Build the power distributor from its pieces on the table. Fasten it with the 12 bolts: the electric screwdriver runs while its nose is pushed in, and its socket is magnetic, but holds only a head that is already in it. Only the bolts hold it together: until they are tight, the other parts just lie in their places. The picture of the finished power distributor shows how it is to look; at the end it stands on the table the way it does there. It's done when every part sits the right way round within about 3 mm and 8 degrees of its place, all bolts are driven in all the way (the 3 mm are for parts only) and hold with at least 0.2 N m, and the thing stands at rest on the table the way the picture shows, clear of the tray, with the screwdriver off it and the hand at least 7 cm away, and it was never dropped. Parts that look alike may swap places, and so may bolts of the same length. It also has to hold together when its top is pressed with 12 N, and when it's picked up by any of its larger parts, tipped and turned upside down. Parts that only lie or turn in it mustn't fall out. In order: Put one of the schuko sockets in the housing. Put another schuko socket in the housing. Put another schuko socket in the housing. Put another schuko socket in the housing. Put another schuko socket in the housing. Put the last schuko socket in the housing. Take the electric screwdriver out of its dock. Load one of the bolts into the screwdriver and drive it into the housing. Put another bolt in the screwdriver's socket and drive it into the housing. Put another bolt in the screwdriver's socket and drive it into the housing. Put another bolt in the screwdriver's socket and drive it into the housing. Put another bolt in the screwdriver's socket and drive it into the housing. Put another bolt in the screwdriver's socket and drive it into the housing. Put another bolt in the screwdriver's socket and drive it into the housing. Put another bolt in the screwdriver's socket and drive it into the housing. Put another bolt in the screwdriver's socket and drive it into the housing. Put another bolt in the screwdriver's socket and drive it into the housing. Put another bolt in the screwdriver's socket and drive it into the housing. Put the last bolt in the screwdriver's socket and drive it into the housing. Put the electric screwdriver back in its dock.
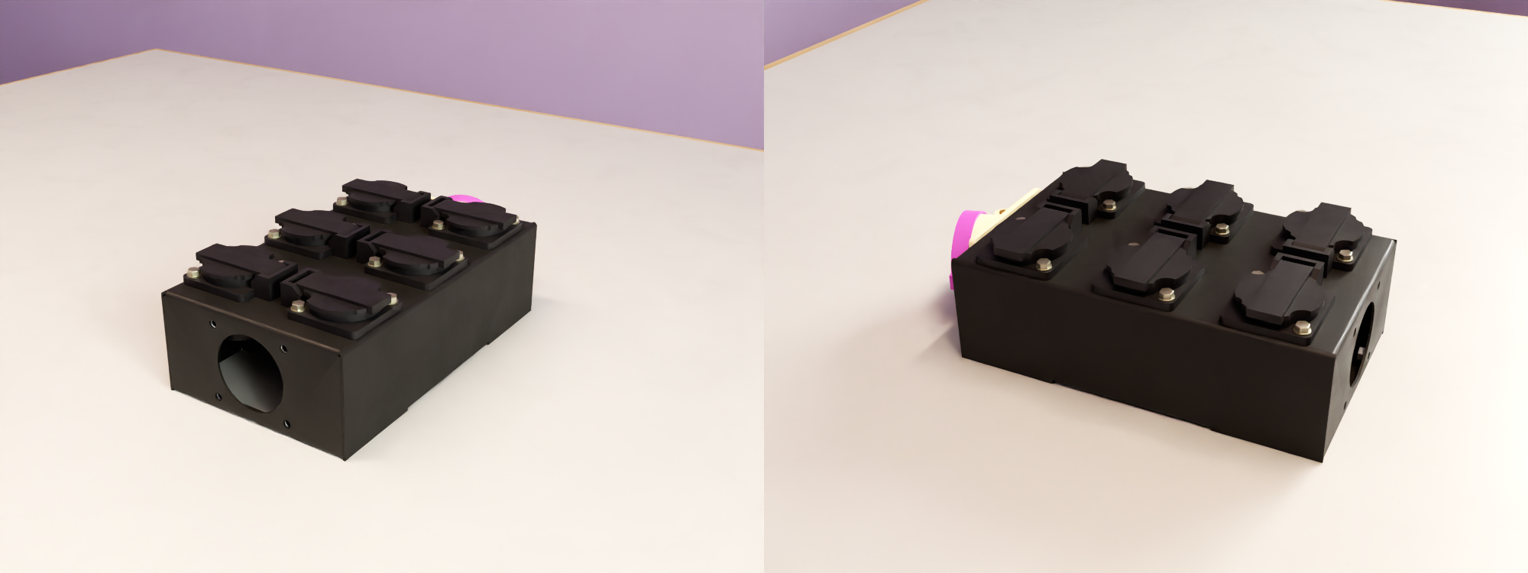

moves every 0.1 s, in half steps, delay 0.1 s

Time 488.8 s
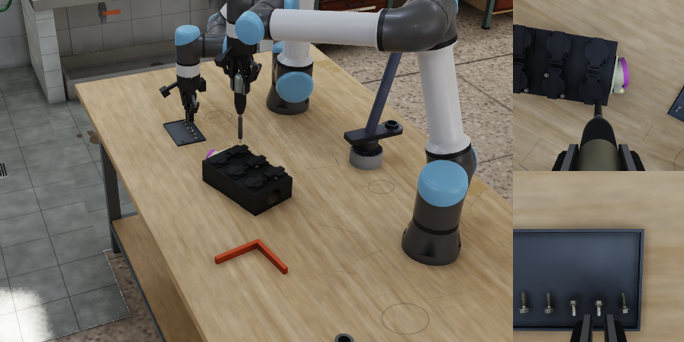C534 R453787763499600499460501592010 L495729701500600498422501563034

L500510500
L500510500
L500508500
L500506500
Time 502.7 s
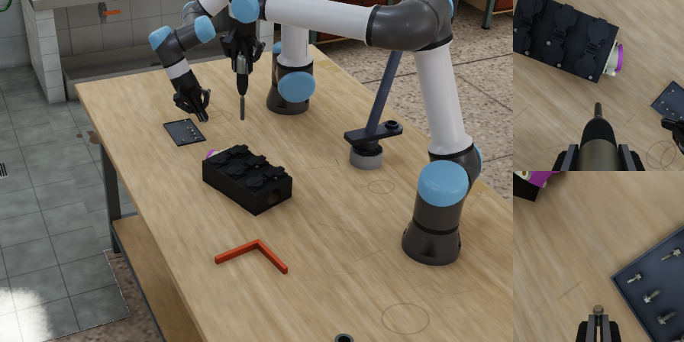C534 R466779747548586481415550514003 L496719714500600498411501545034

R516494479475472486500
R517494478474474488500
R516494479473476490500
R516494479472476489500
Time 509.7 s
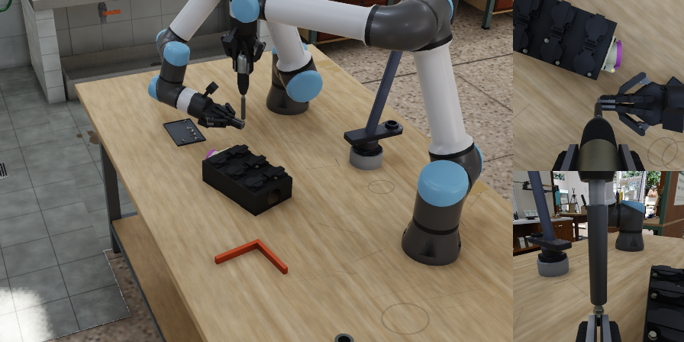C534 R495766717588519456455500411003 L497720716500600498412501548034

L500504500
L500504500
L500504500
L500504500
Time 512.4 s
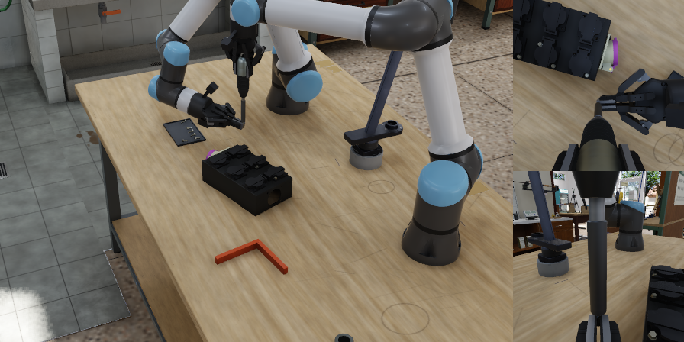C534 R495766717588519456455500411014 L497722716500600498416501554034

hold
hold
hold
hold
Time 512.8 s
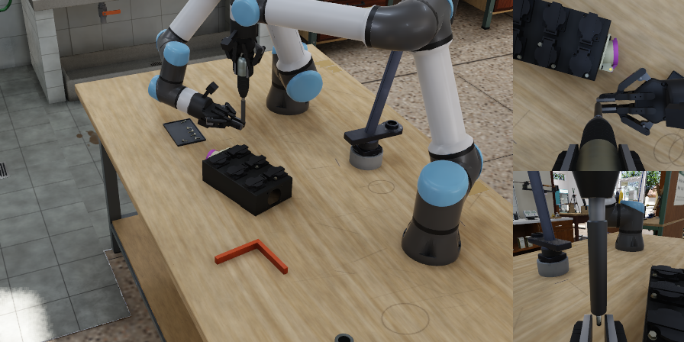C534 R495766717588519456455500411010 L497722716500600498416501554034

hold
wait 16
R492504505 L500492500
R478508512499500502500 L500484500
R464510522497496508500 L498486475500502500500
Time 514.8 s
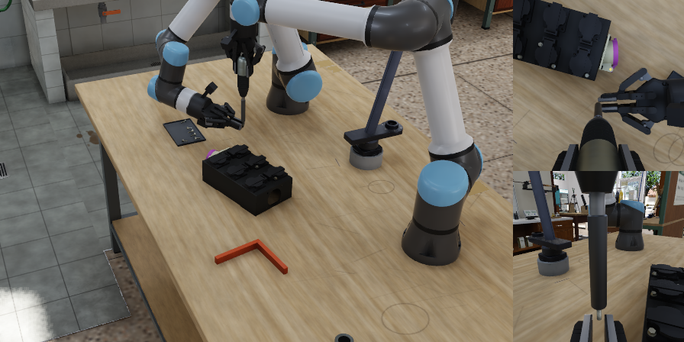C534 R492767718588519456455500411010 L497721716500600498416501554034

R456512531495492516500 L493496438500504500500
R456512534492488523500 L489506411501506498500
R469510530492486531500 L490512405500508500500
R471508529491484535500 L492516406500508500500
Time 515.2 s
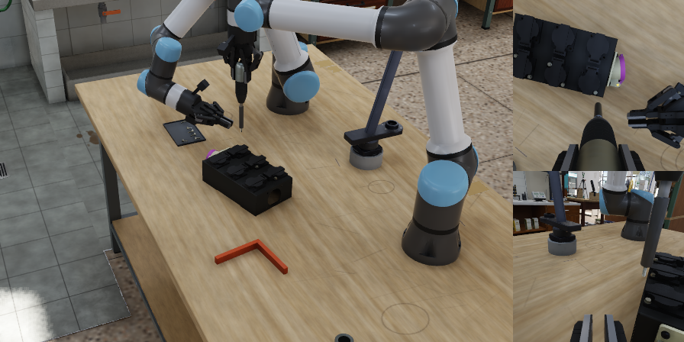C534 R484770725587531461463488408010 L495722699500600499418501558034

R473506530493482533500 L493516419498506499500
R473508530494482532500 L495518449497504501500
R470510531494482534500 L498518477
R470510531496482536500 L501512496
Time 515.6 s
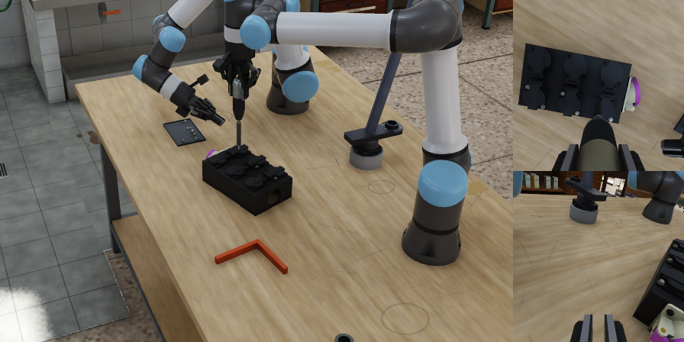C534 R477772732581551470480476405010 L494726687500600499420501561034

R472508532496482536500
R472506532497480534500
R472508532499480535500
R469510532500482536500
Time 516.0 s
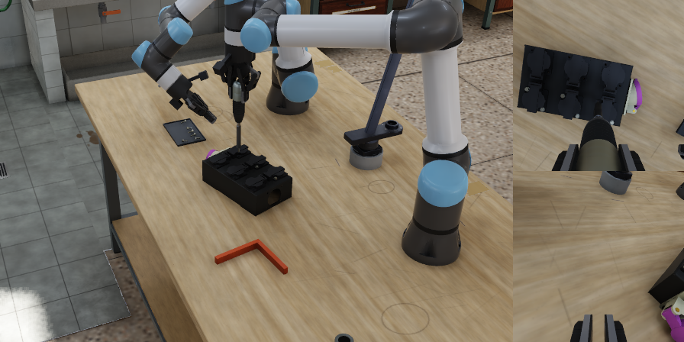C534 R471773739569569479500470405010 L494727687500600498420501561034

R469508532501482534500
R471508534503482533500
R470508535503482535500
R470508535503482535500
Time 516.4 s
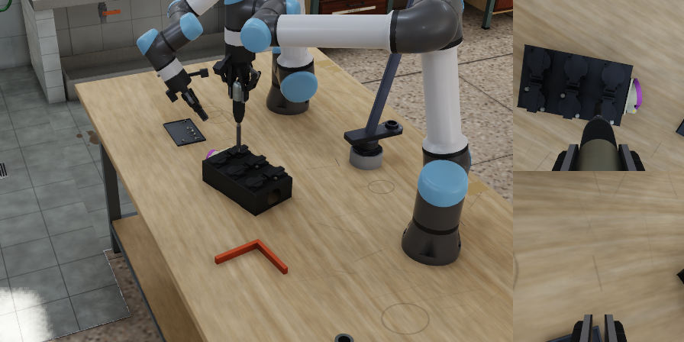C534 R464775746552584487520474406010 L494727687500600498420501561034

R468506534506482535500
R468508534509484534500
R466508533509484534500
R465508535509484537500
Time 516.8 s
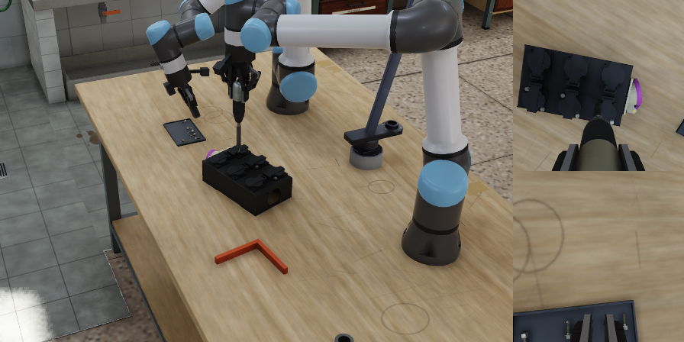C534 R457777754530595496537485408010 L494727687500600498420501561034

R464508536512484537500
R466512537513484535500
R467514536513486535500
R470526531512488532500
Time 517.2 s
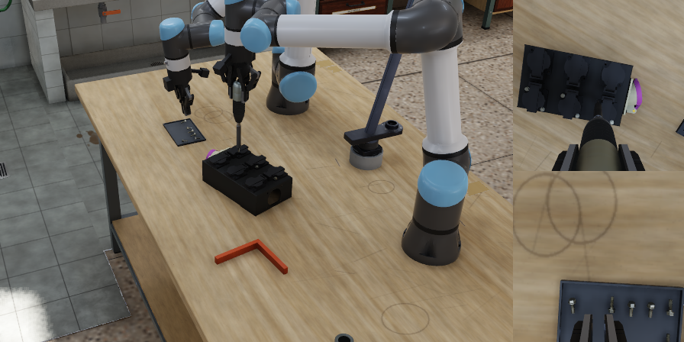C534 R449779762505600506548503413010 L494727687500600498420501561034

R477536523511492524500
R488538514506496516500
R497528505
R500518500
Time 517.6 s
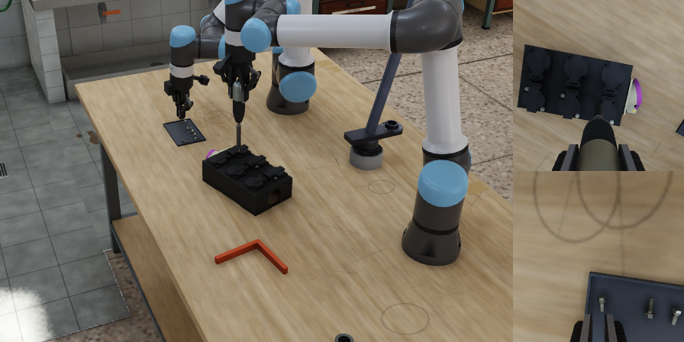C534 R446786765493599511551513415010 L494727687499600498420501561034

hold
hold
hold
hold
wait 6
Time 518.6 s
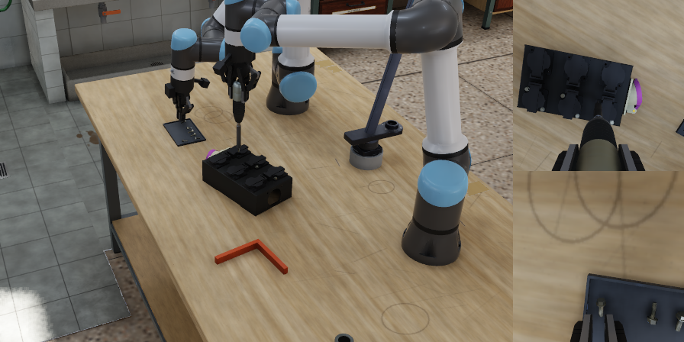C534 R446787765492599511551514415010 L494727687500600498420501560034

hold
hold
hold
hold
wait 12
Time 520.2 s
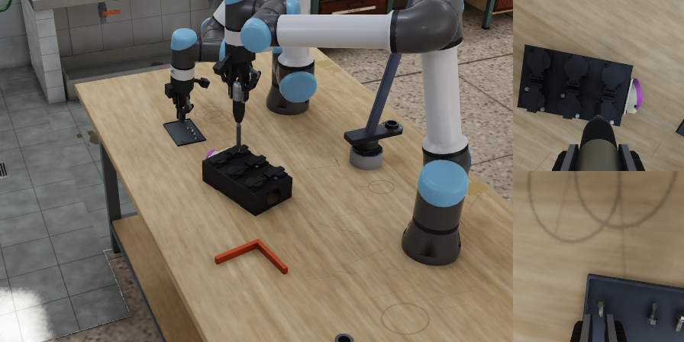C534 R446787765492599511551514415010 L494727687500600498420501560034

hold
hold
hold
hold
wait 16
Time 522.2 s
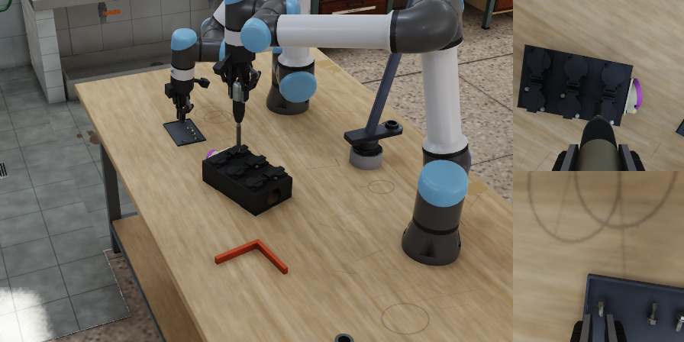C534 R446787765492599511551514415010 L494727687500600498420501560034

hold
hold
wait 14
L502504501
L502508504
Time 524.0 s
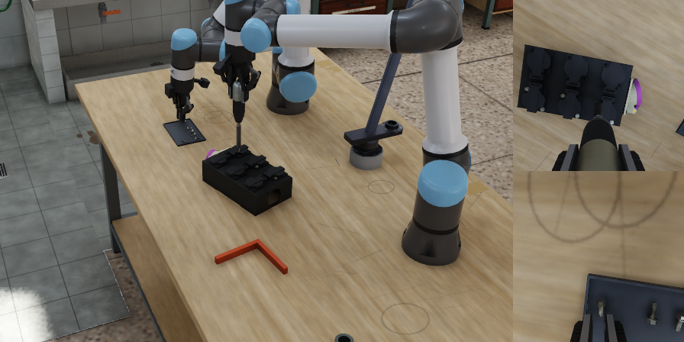C534 R446787765492599511551514415010 L494727687500600498420501560034

L502510504
L502510501
L500510500
L498508499
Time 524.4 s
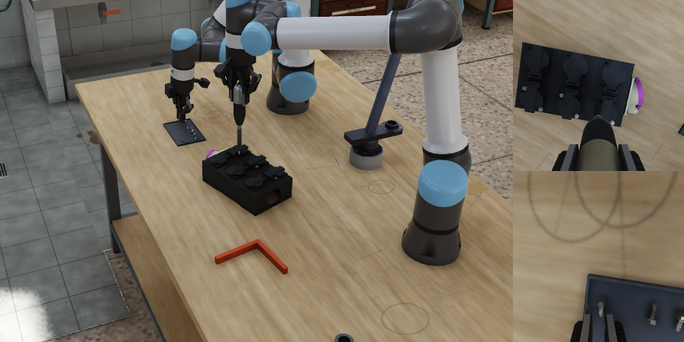C534 R446787765492599511551514415010 L494730688499600498420501561034

L500508500
L500506500
L500504500
L500502500
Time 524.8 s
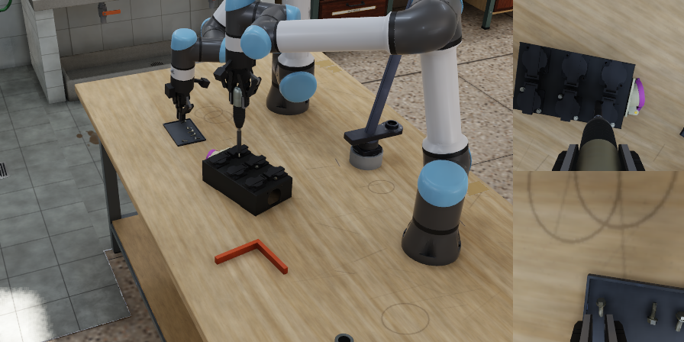C534 R446787765492599511551514415010 L494732688500600498420501561034

hold
hold
L500498500
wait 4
L500502500
L500508500
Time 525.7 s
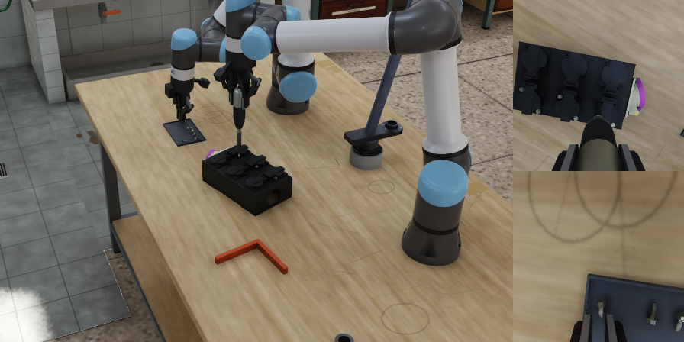C534 R446787765492599511551514415010 L494732688499600498420501561034

L500510500
L500512500
L500514500
hold
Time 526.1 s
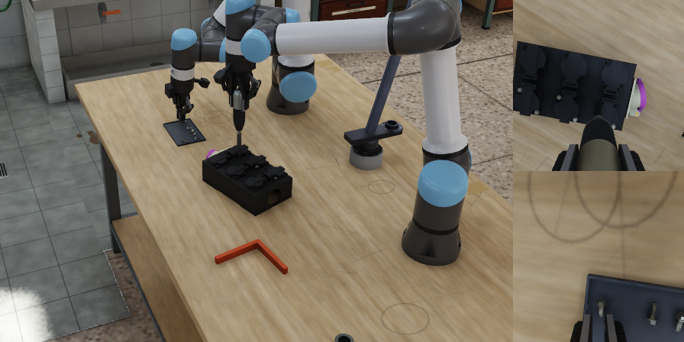C534 R446787765492599511551514415010 L494734688500600498420501560034

hold
L500510500
L500512500
hold
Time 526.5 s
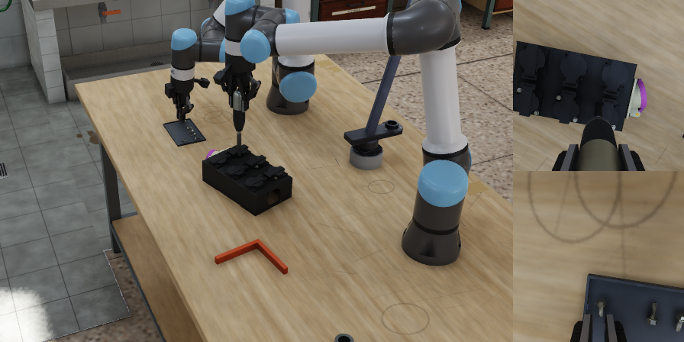C534 R446787765492599511551514415010 L494734688500600498420501560034

hold
L503512499
hold
L500512500
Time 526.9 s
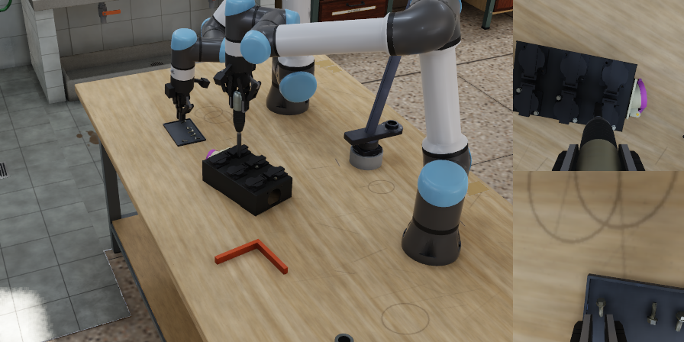C534 R446787765492599511551514415010 L494735688499600498420501560034

L500512500
hold
hold
hold
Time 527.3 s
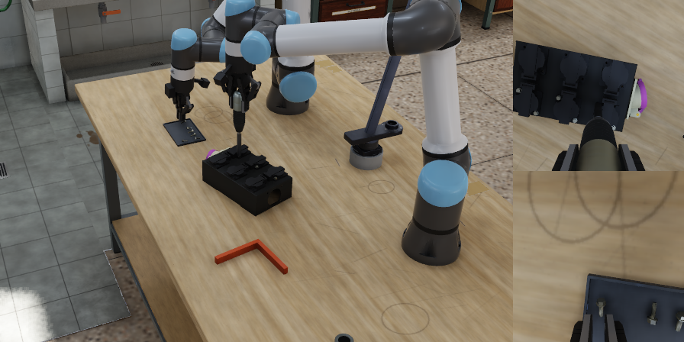C534 R446787765492599511551514415010 L494735688500600498420501560034

L500512500
hold
L500512500
hold
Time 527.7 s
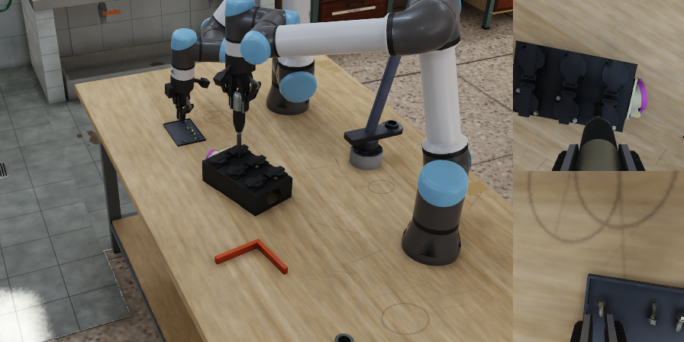C534 R446787765492599511551514415010 L494735688500600498420501560034

hold
L502512501
hold
L500512500
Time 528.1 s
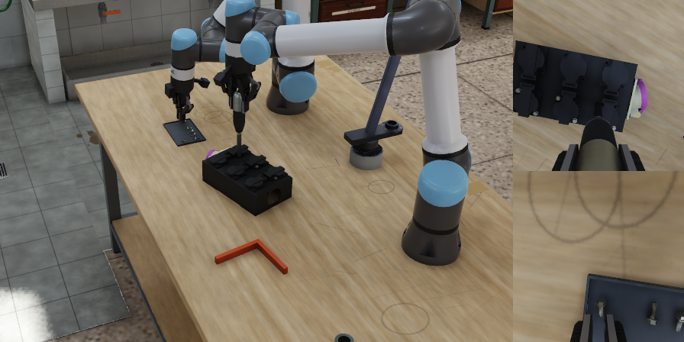C534 R446787765492599511551514415010 L494735688500600498420501560034

L500512500
hold
hold
L500512500
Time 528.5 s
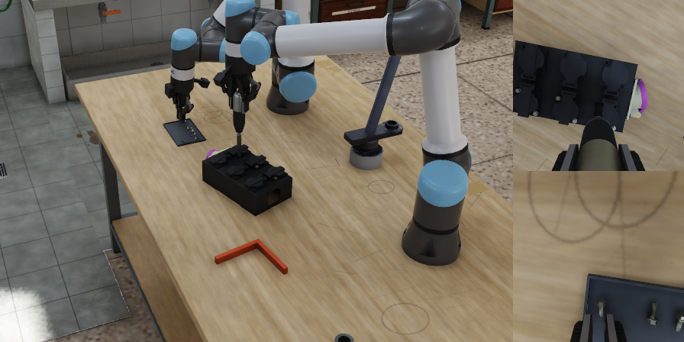C534 R446787765492599511551514415010 L494735688500600498420501560034

hold
L500512500
hold
L502512501
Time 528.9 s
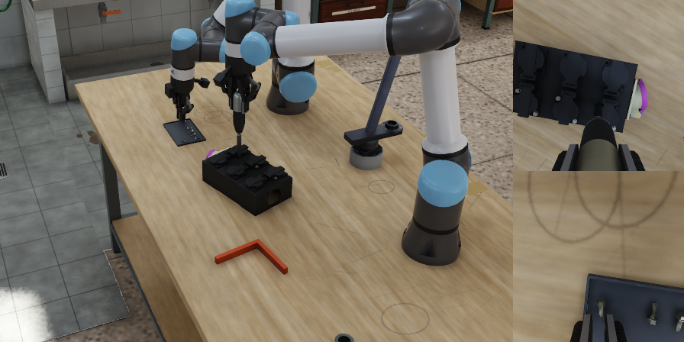C534 R446787765492599511551514415010 L494736688500600498420501560034

hold
hold
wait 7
L500510500
L500506500
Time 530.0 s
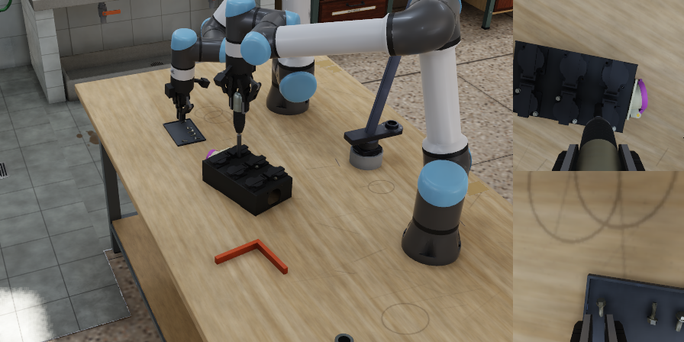C534 R446787765492599511551514415010 L494736688499600498420501560034

L500496500
L500482500
L501468506
L503448521501496498500
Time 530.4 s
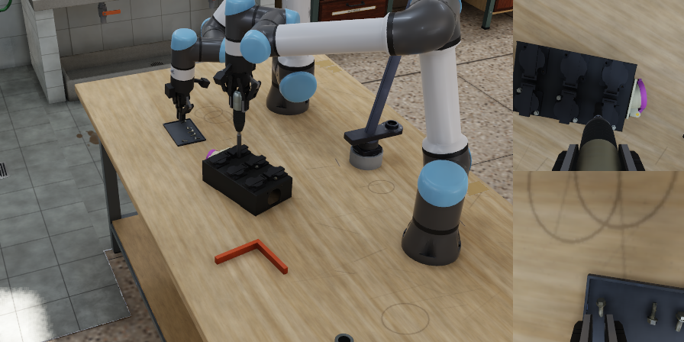C534 R446787765492599511551514415010 L494733688500600498420501560034

L503446543501492498500
L504460567500486500500
L506470583500484500500
L505474584500484500500
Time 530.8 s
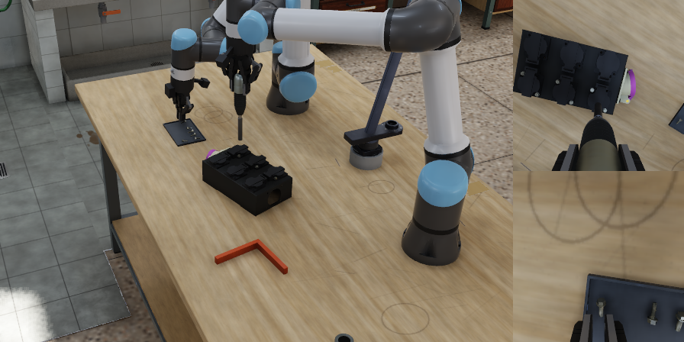C534 R446787765492599511551514415010 L495724699500600498416501554034

L505476577502486501500
L504484555502488501500
L502490530
L501496513501498498500
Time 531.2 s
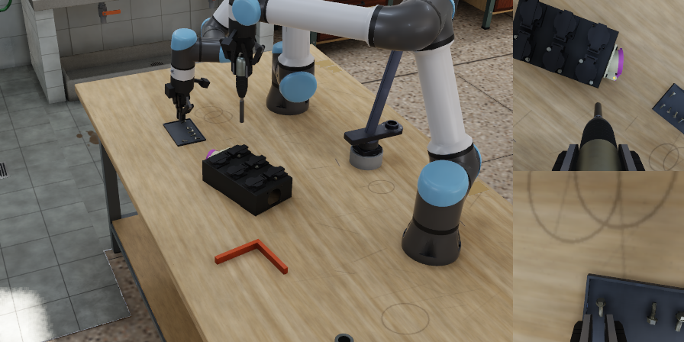C534 R446787765492599511551514415010 L496719713500600498411501546034

hold
hold
hold
hold
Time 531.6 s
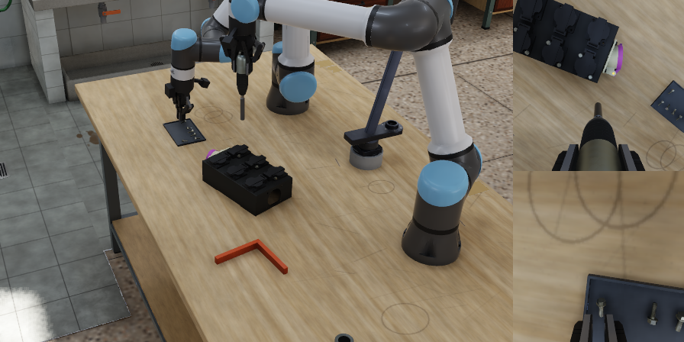C534 R446787765492599511551514415010 L496719714500600498411501545034

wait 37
R499504497500504500500
R499508497
R500510500
R500510500
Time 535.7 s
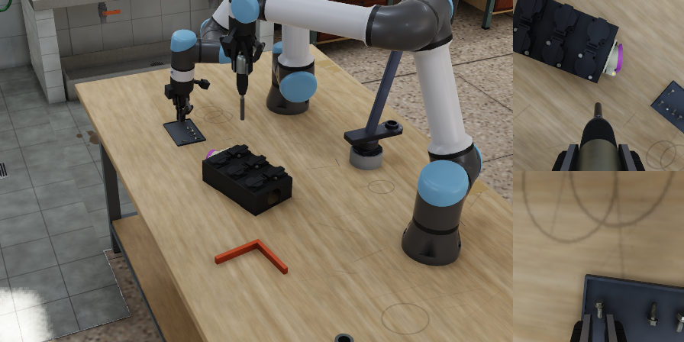C534 R446788765493599511549514414010 L496719714500600498411501545034

R500510500500502500500
R500508500
R500506500
R500506500
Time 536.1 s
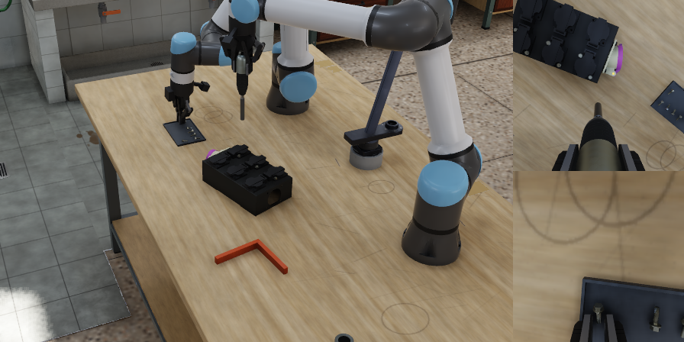C534 R446790765493599511548514413010 L496719714500600498411501545034

R500506500
R500500500
hold
R500500500
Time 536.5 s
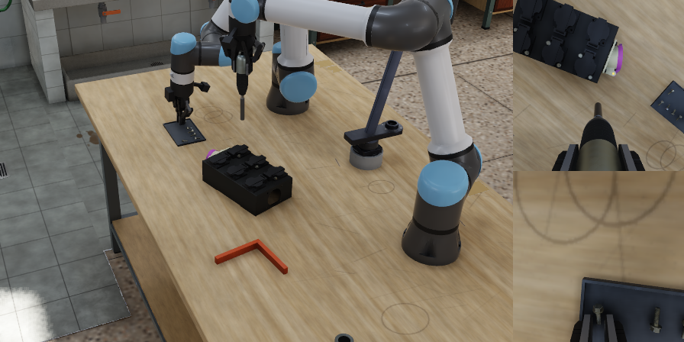C534 R446790765493599512548514413010 L496719714500600498411501545034

hold
hold
R500500500500500500503
R500502500
R500504500500500500494
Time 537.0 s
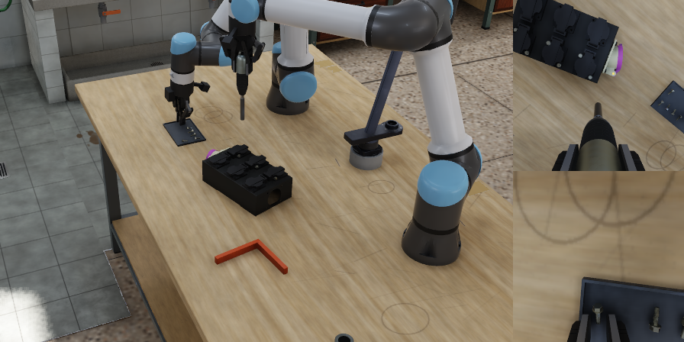C534 R446790765493599512548514413013 L496719714500600498411501545034

hold
R500504500500500500494
R500504500500500500494
hold
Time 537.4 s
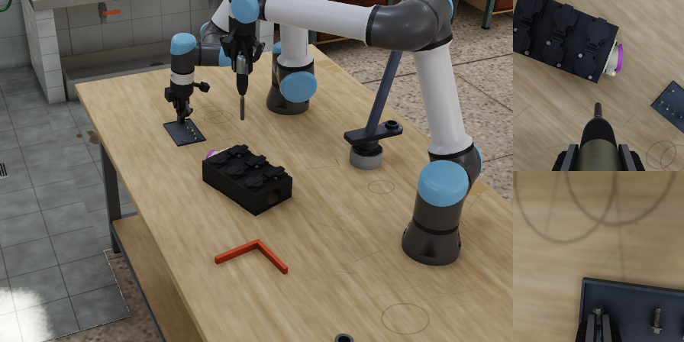C534 R446790765493599512548514414003 L496719714500600498411501545034

hold
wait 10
R500492500
R499476502
R507464493495502492500
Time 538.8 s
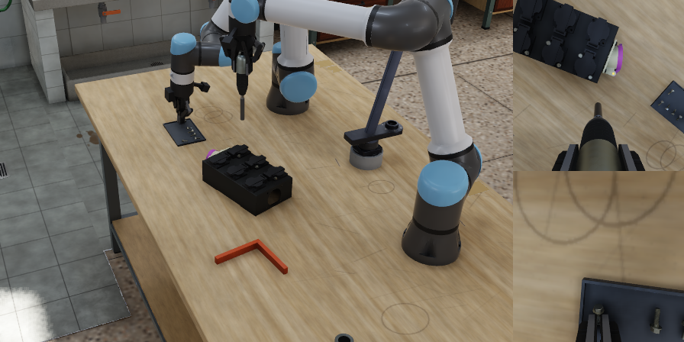C534 R446789765493599512548514414002 L496719714500600498411501545034

R519462479492506480500
R527466470490510472500
R532480466488512468500
R536488464487514465500
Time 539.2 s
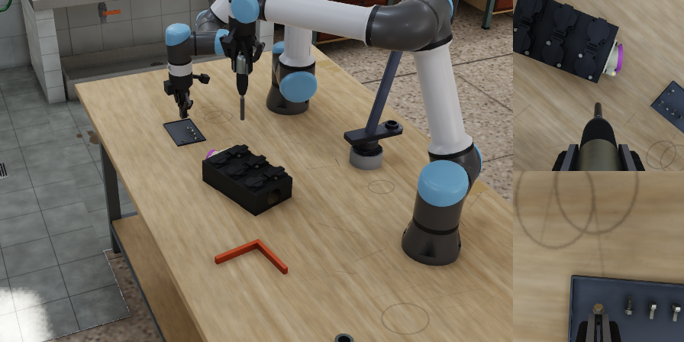C534 R450782760508600506545502411002 L496719714500600498411501545034

R536490464488514463500
R535492465490516465500
R532492466491516466500
R532492466491516466500
